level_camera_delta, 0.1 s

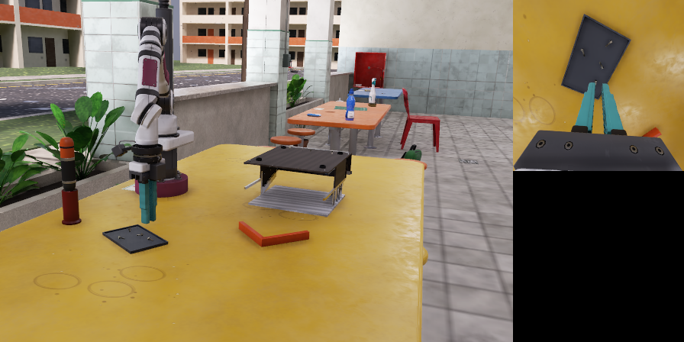R -244 375 1066, 0 100 0, 49 0 87, 12. Camera 1193, 1 23 97, 100 -3 0

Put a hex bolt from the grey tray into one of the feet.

R497526496499503500500
